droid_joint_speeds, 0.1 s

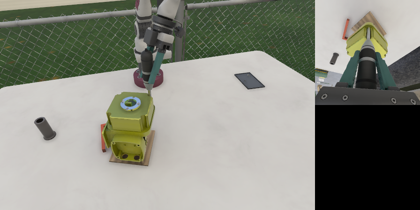R joints -6 11 105 -47 70 66, 392 -60 266, 17 -38 -91, 92 40 1, 36. Camera 866 -125 561, -74 15 -65, 22 97 -4

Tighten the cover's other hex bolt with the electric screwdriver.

[0.00, 0.00, 0.00, 0.00, 0.00, 0.00, 1.00]
